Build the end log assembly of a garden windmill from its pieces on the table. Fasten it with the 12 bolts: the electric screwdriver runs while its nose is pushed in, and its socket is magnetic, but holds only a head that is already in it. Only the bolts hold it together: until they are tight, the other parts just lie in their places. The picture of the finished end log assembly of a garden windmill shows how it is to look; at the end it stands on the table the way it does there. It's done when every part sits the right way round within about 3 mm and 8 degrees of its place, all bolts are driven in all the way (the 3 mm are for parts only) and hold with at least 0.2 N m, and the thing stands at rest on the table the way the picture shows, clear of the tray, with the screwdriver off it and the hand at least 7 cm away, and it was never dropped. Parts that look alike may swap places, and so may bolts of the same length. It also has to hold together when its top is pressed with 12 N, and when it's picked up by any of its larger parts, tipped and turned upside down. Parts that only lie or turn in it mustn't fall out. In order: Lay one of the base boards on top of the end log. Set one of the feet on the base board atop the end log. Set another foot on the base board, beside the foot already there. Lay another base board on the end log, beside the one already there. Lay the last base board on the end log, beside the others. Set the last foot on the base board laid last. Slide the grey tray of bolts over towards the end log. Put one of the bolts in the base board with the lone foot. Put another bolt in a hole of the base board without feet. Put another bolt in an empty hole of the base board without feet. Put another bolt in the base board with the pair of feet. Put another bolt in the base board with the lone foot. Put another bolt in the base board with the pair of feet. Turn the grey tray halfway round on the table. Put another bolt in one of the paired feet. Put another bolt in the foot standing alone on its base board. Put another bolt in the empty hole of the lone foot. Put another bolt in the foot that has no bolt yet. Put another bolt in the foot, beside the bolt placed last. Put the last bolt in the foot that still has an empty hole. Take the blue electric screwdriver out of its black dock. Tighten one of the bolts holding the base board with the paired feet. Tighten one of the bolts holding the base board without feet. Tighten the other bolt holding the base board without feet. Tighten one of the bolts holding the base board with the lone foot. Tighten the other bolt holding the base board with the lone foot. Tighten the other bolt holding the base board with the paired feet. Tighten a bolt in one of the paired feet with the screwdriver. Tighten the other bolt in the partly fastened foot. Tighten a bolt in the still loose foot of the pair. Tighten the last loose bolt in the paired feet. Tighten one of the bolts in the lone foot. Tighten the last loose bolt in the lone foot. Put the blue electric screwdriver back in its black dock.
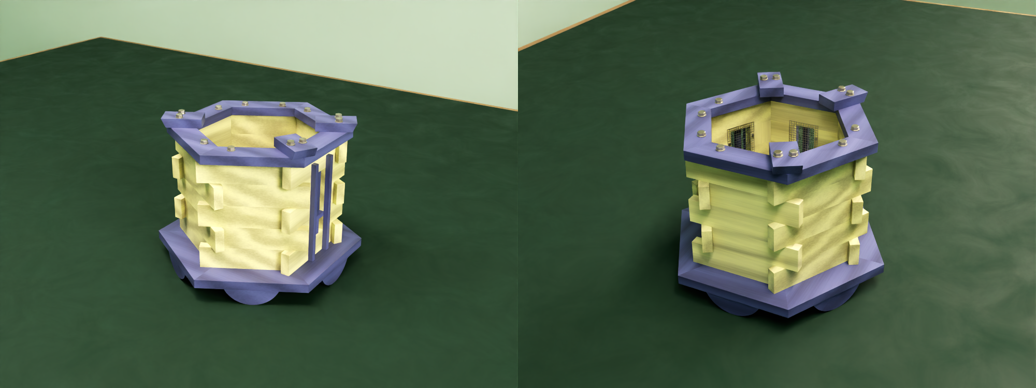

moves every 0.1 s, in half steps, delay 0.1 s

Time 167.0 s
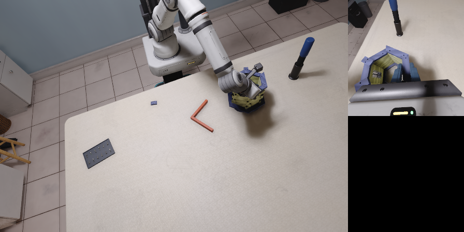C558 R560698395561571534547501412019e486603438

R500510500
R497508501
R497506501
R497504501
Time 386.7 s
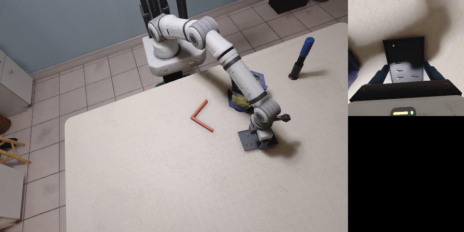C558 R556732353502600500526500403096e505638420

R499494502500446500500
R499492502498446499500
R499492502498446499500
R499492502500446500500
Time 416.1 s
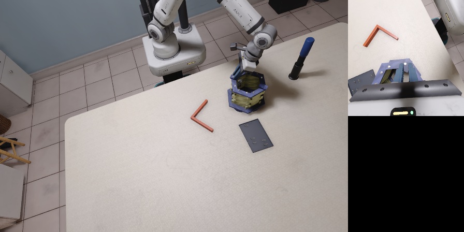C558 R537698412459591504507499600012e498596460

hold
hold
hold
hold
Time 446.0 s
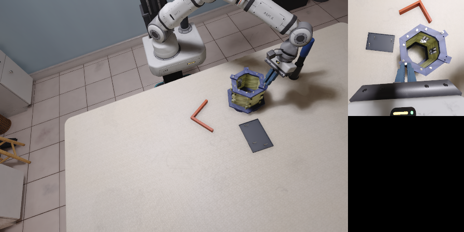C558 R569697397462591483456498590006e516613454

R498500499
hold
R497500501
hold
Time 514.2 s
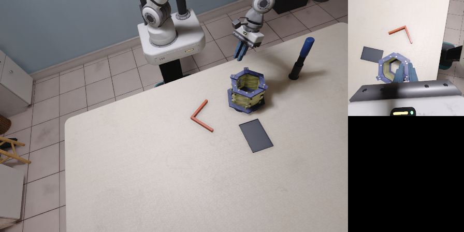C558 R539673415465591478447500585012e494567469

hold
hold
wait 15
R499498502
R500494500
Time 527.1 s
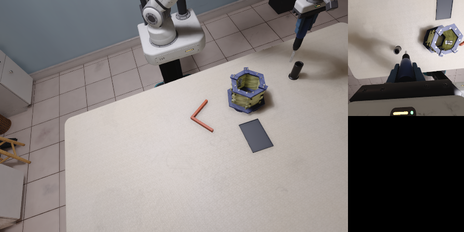C558 R599657426501600498403501476035e514581466

R407476463
R404478464
R404482464498500499500
R405486462
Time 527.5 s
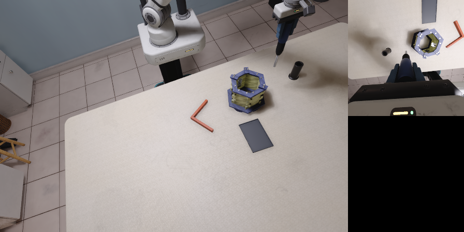C558 R579653418502600498403501476035e499571466

R405490462
R406492460499500502500
R406494460
R405496462
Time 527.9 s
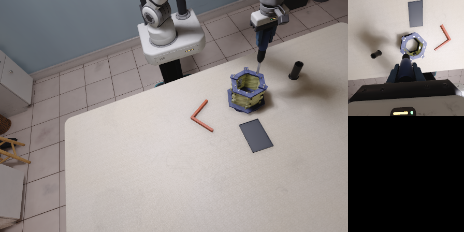C558 R558652410502600497403501476035e487565466

R414502467
R424506472
R444508478
R461508484
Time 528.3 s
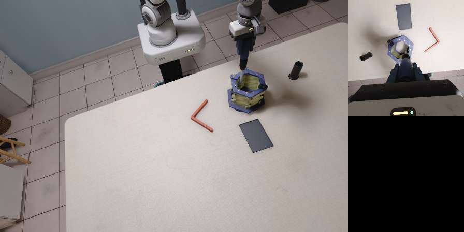C558 R542653403502600497403501476035e479562467

R477508493
R490508497
hold
hold
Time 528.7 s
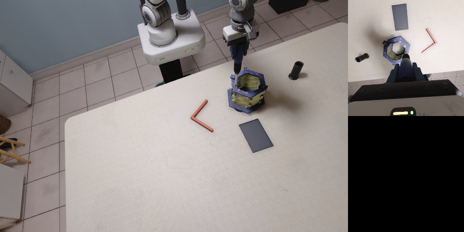C558 R539655402501600497403501476035e478562466

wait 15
R498500499
R497504501
R499508502
hold
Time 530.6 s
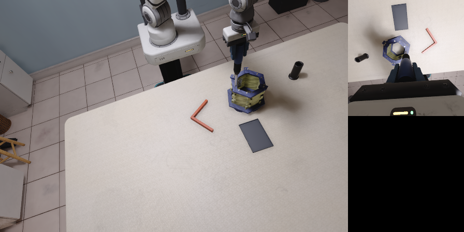C558 R539656402501600497403501476035e478562466

hold
hold
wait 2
R500500500
R500502500
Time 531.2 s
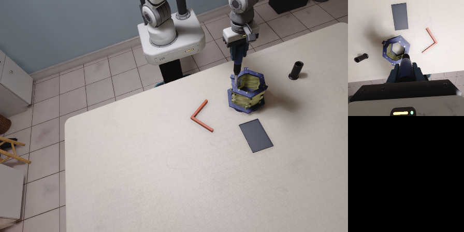C558 R539657402501600497403501476035e478562466

R498504499
R500506500
R500508500
R500508500
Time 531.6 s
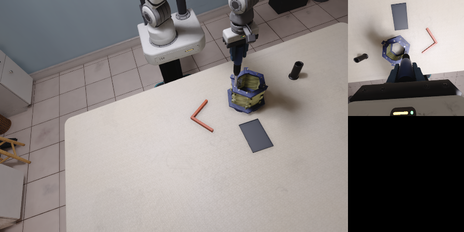C558 R539658402501600497403500476035e479562466

R500508500
hold
R500506500498500499500
hold
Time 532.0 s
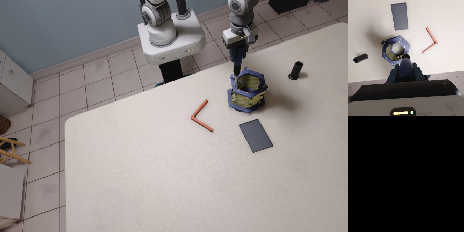C558 R539658402501600497403500476035e479562466

hold
hold
hold
hold
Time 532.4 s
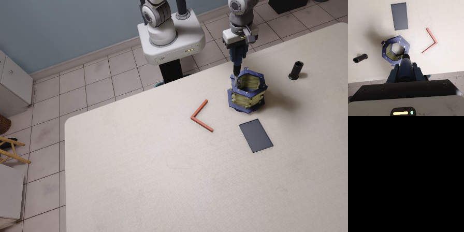C558 R539659402501600497403500476035e479562466

hold
hold
hold
R500506500
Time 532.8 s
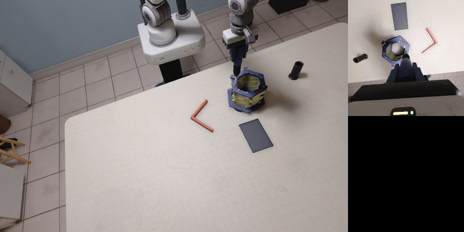C558 R539659402501600497403500476035e479562466

R500508500
hold
hold
hold
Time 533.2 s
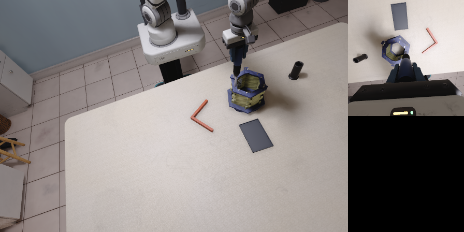C558 R539659402501600497403500476035e479562466

hold
hold
hold
hold
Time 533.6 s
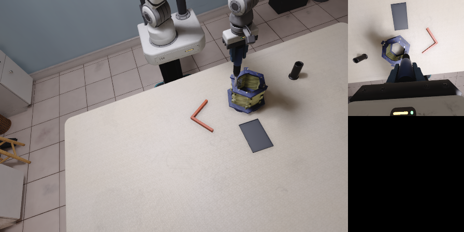C558 R539659402501600497403500476035e479562466

hold
hold
hold
hold
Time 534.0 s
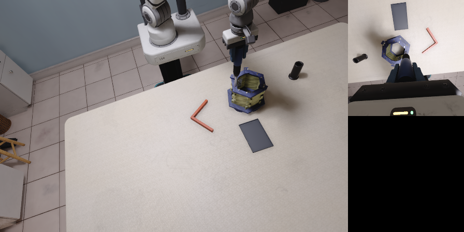C558 R539659402501600497403500476035e479562466

hold
hold
hold
hold
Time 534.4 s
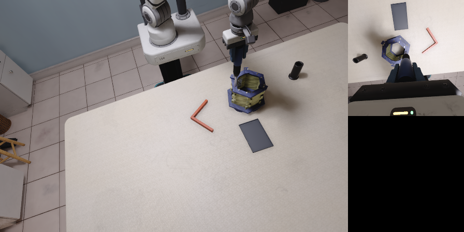C558 R539659402501600497403500476035e479562466

hold
hold
hold
hold
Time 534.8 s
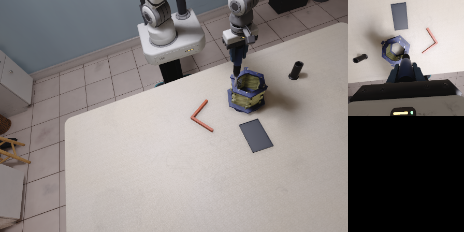C558 R539659402501600497403500476035e479562466

hold
hold
hold
R501506498
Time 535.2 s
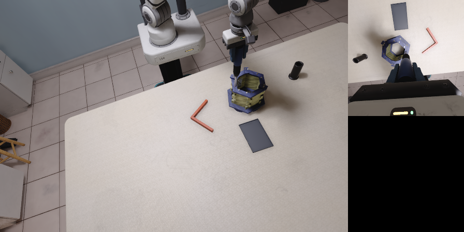C558 R539659402501600497403500476035e479562466

R501508498
hold
hold
R500506500
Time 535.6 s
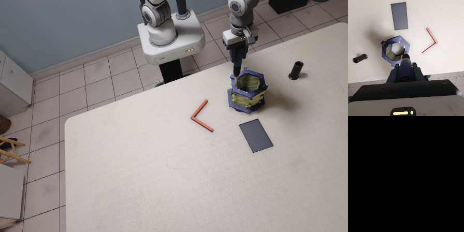C558 R539659402501600497403500476035e479562465

hold
hold
R500508500
hold
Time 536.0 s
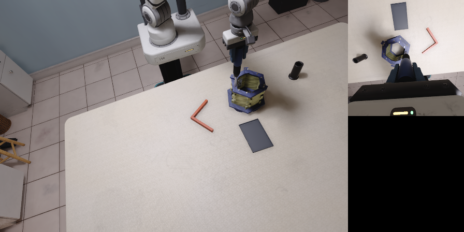C558 R539660402501600497403500476035e479562465

hold
hold
hold
R501508498
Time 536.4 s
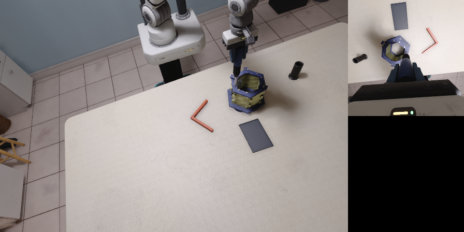C558 R539660402501600497403500476035e479562465

hold
R501508498
R500510500
hold
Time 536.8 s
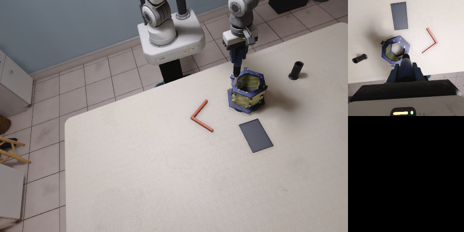C558 R539660402501600497403500476035e479562465

hold
R501510498
hold
R500510500
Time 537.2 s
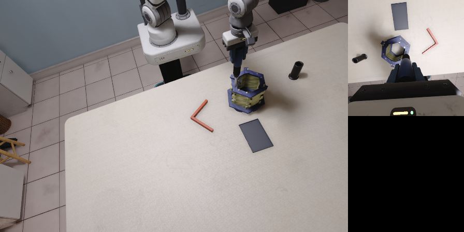C558 R539660402501600496403501475034e479562465

R499514502
R500512500
R500514500
hold
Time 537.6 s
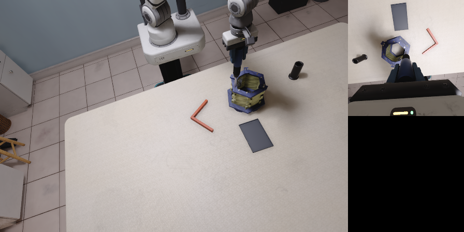C558 R539660402501600496403500476034e479562465

hold
R500516500
R500518500
hold
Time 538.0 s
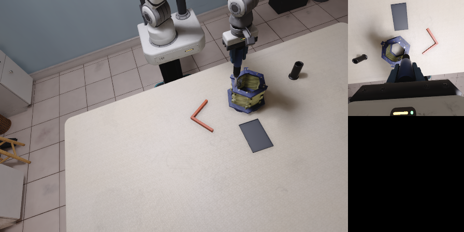C558 R539660402501600496403500476034e479562465

hold
hold
hold
R500520500
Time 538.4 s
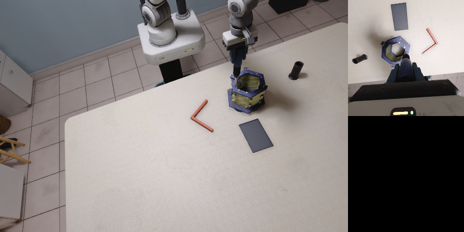C558 R539660402501600496403501476034e479562465

hold
hold
hold
hold
